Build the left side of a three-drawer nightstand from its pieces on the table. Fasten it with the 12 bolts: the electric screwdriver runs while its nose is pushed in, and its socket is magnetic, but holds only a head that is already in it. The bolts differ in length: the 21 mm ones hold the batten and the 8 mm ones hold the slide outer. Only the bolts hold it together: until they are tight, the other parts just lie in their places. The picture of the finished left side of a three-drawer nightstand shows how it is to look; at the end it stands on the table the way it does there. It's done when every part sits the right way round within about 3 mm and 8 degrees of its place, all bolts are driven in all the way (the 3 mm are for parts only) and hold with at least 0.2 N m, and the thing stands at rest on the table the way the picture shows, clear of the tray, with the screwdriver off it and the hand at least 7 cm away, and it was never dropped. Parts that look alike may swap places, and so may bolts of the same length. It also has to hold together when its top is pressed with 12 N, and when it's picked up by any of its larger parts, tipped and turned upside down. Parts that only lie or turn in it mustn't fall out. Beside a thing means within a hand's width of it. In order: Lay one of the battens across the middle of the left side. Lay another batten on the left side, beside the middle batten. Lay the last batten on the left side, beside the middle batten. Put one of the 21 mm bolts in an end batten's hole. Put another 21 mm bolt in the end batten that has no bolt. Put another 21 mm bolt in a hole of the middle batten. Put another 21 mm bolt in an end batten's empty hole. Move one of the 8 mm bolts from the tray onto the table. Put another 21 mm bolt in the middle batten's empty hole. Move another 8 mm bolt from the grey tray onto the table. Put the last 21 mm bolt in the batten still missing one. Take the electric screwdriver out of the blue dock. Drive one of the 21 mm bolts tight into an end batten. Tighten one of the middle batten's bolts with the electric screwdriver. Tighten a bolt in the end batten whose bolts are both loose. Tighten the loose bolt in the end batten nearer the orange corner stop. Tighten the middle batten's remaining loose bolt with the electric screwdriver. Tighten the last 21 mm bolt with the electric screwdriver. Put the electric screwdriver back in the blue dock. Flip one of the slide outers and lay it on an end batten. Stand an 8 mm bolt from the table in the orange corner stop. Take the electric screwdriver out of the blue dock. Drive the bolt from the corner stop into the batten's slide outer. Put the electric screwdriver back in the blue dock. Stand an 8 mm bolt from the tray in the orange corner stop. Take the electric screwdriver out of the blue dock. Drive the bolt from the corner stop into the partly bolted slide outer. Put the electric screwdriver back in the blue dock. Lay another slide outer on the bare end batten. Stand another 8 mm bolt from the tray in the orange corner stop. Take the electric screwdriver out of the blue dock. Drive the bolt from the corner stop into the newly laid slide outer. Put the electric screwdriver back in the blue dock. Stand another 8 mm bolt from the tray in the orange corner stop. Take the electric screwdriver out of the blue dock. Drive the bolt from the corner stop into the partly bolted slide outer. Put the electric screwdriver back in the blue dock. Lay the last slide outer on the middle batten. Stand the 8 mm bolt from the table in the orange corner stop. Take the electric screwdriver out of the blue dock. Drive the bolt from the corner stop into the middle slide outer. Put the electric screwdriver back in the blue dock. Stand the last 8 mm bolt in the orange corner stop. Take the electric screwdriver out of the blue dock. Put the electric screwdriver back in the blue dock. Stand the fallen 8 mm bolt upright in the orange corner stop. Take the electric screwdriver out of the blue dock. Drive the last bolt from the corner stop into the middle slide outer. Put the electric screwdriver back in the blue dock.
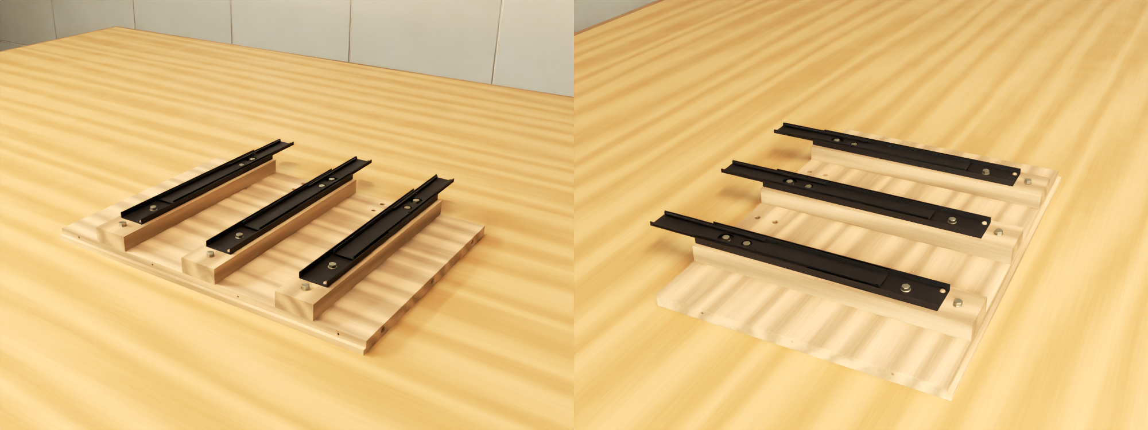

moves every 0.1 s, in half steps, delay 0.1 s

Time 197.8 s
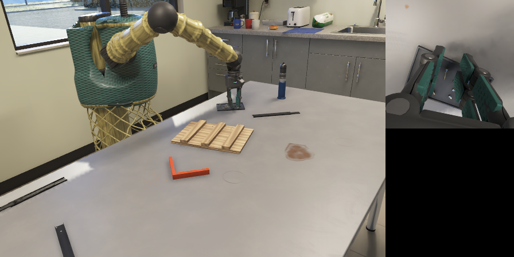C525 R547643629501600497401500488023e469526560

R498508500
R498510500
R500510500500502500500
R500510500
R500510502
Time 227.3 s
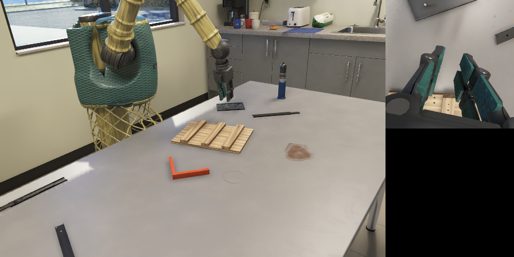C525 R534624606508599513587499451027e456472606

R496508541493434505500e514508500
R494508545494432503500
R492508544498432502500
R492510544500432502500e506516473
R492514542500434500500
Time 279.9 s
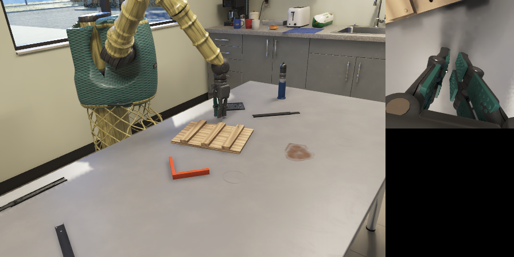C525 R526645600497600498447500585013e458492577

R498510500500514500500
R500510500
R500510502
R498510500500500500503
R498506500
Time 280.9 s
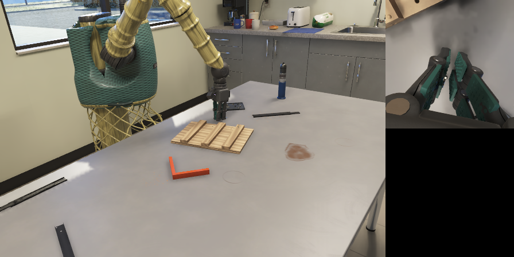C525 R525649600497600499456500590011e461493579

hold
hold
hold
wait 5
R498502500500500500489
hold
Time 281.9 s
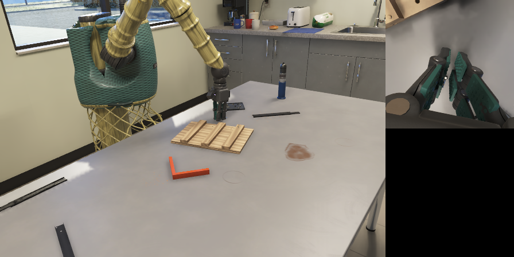C525 R525649600497600499455500590011e461493579

hold
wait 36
R500498502
R500494502498500502500
R498484500
R496470499497500507500
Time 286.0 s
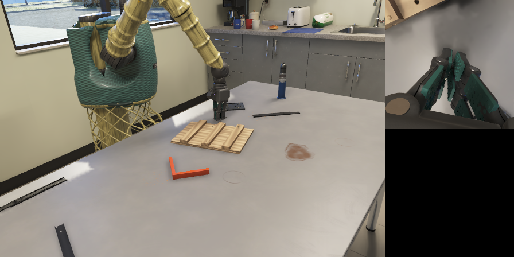C525 R525649600496600498456500590006e461492579

R491460495494498511500
R491452491491498520500
R488444486488498526500
R483438480483496535500e516478540
R476438477478494544500
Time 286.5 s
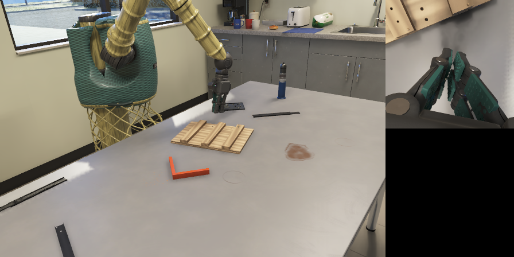C525 R522636598480597490454500589006e460486586

R470444476473494550500e552488569
R464456473469494553500
R461468471468494555500
R461478471466494557500
R465490471466494557500e592544578
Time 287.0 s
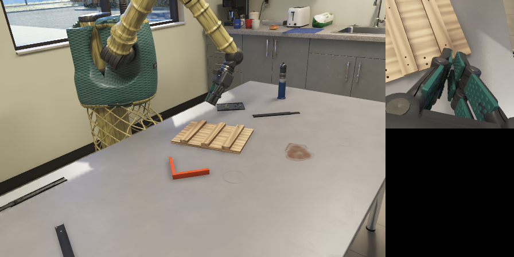C525 R513623590441573465449500586006e477487606

R467498470468492555500
R472504474469494549500
R475506479472494542500
R482506484477494536500
R486508486482496527500e546548526
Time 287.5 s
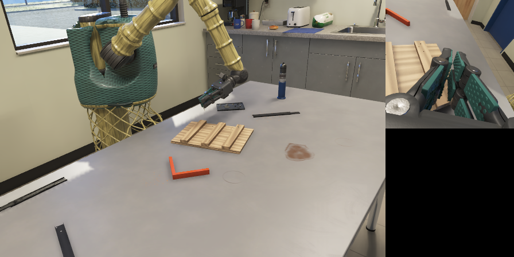C525 R505623584420531448445500584006e494499619

R490508489486498518500
R493506495492498513500
hold
hold
hold
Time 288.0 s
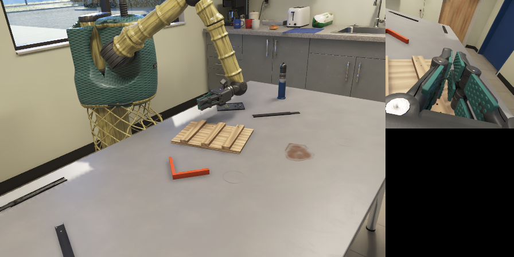C525 R503624581418512444443499582006e502507624

hold
hold
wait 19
R500500500
R498506500
R498514500
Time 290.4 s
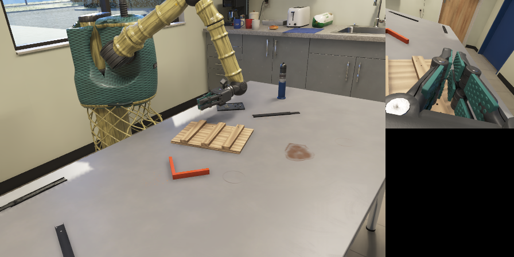C525 R503624581418512444443499582006e502507624

R496526501
R496538501
R496538503
R500528502
R500518500e505514491
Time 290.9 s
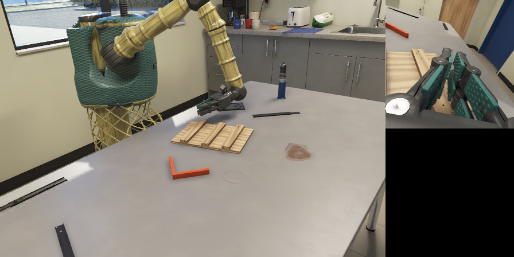C525 R502632581418512444444499583006e506513624

R498512500
hold
hold
hold
R500500500
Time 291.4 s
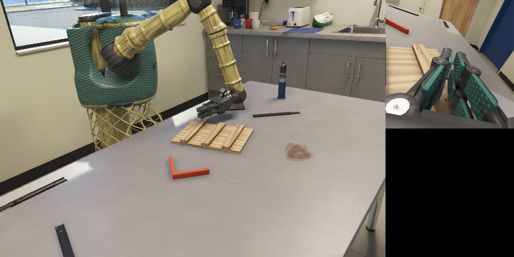C525 R502635581418512444443499582006e507516623

hold
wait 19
R500500500
R500502500
R498506500
R498506502
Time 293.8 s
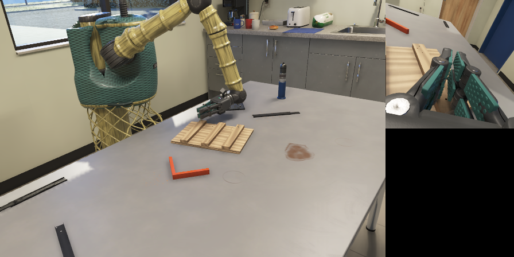C525 R502636581418512444443499582006e507516623

R498504502
hold
R500502500
hold
R500502502
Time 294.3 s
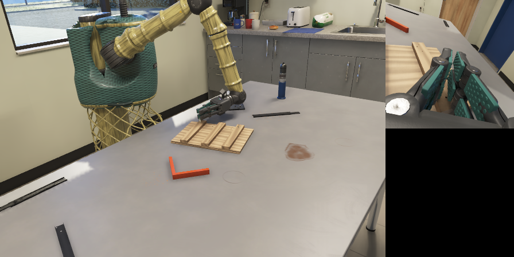C525 R502637581418512444443499582006e507517623

R498502502
R498504500
R500506498
R500500500
hold
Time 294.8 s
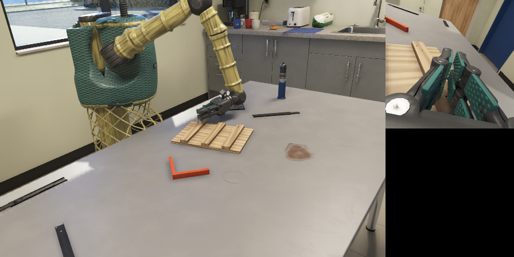C525 R502637582418512444443499582006e508518623

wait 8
R500500500
hold
hold
hold
hold
R500502498
hold
R500500500
hold
hold
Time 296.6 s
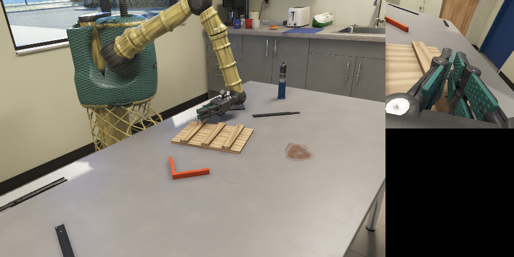C525 R502637581418512444443499582006e508517623

hold
hold
hold
hold
hold
hold
R498502500
hold
R500500500
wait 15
R502500500
R502502500
R500502500
R498502500
R498504500
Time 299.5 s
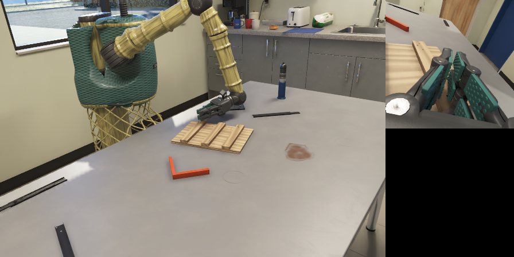C525 R502638581418512444443499582006e508518623

R500506500
R500506500
hold
hold
hold
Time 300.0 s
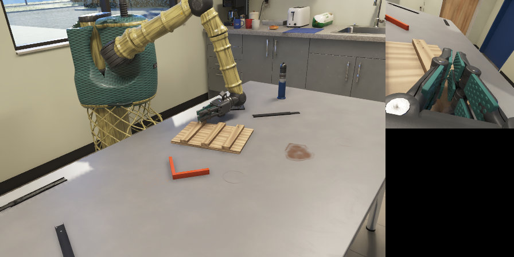C525 R502639581418512444443499582006e508519623

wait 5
R500500502500500500514
R500500502500500500507
hold
hold
hold
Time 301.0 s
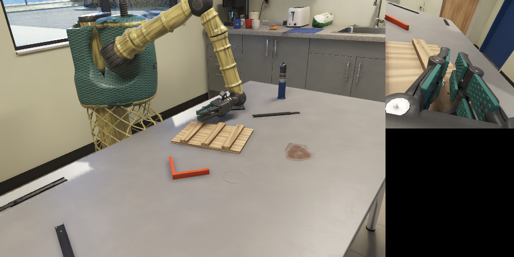C525 R502639581418513444443499582014e508519623

hold
hold
hold
hold
hold
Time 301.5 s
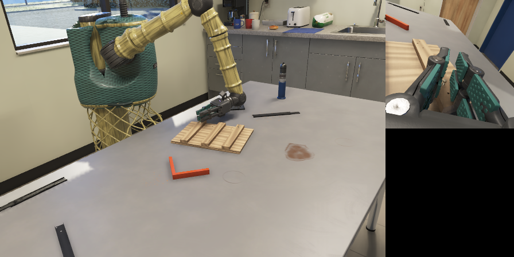C525 R502639581418513444443499582014e508519623

hold
hold
hold
hold
hold
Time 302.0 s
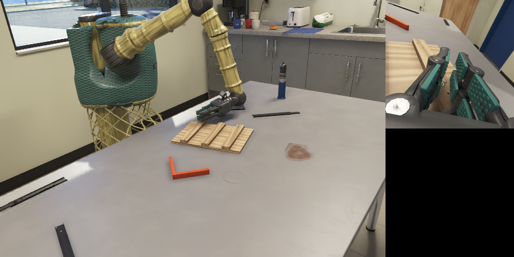C525 R502639581418512444443499582014e508519623

hold
hold
hold
hold
hold
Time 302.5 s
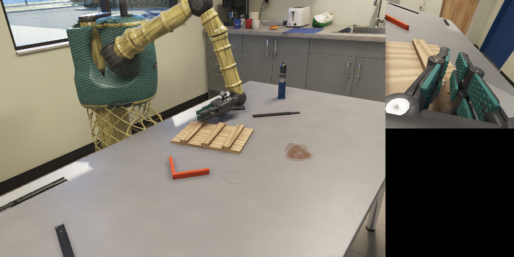C525 R502639581418512444443499582014e508519623

hold
hold
hold
hold
hold
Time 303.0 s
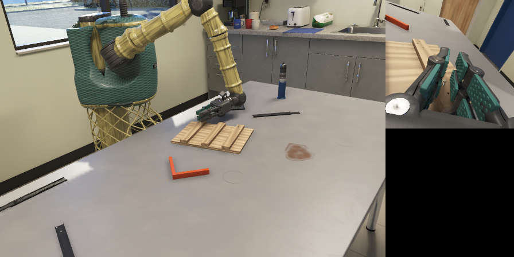C525 R502639581418513444443499582014e508519623

hold
hold
hold
hold
hold
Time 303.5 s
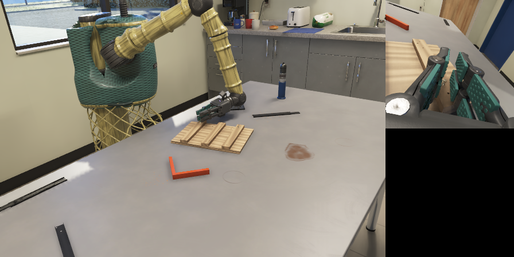C525 R502639581418513444443499582014e508519623

hold
hold
hold
hold
hold
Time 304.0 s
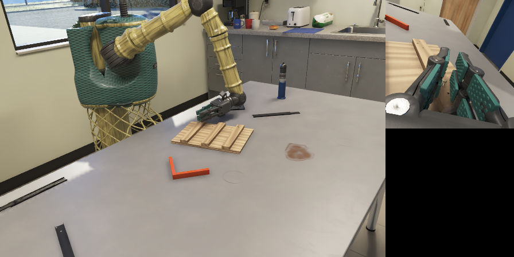C525 R502639581418512444443499582014e508519623

hold
hold
hold
hold
hold
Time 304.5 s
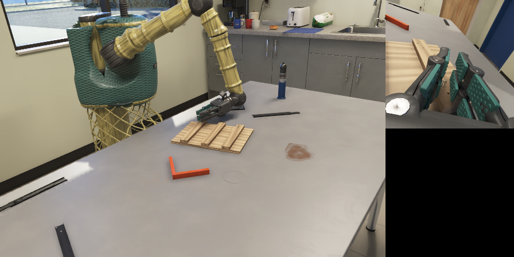C525 R502639581418513444443499582014e508519623

hold
hold
hold
hold
hold
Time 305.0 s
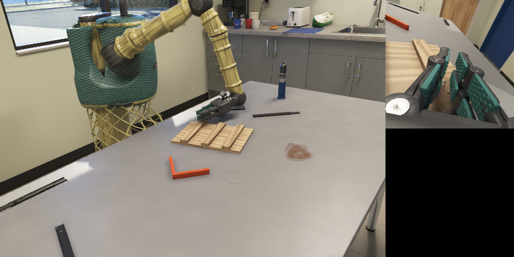C525 R502639581418513444443499582014e508519623

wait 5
R500496500
R500490500500498498500
R500484502502494498500
R503480508503490495500
R508476511507484493500
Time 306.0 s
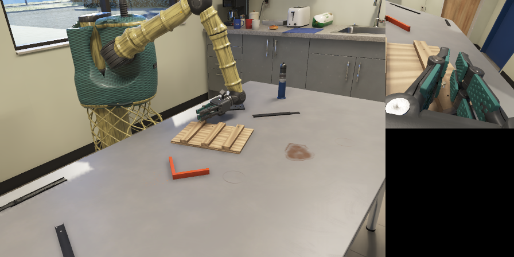C525 R502637581420514442442499581014e507516624

R516474514510476488500
R523474521516468486500e464436519
R529474532520460485500
R534478540524454482504e450424519
R539482543528450482500
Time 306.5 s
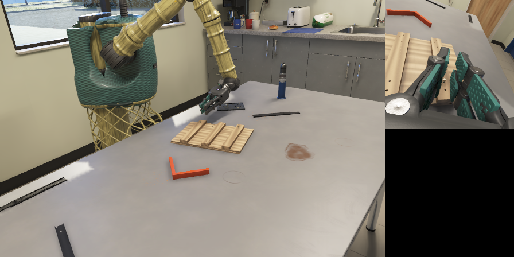C525 R508630588443532424420498559014e496497631

R541490547530448484500e441432498
R542496551533448487500
R544500550533448491500
R546500550534446495500e444456464
R546502552536446497504
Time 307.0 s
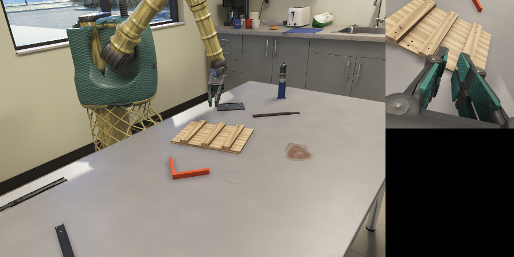C525 R520628601488560421401497513018e482482627

R544506554536448501500
R542508555535446505500e453486428
R542508553535446507500
R540512553534446511504
R540518553532446514500e472522417
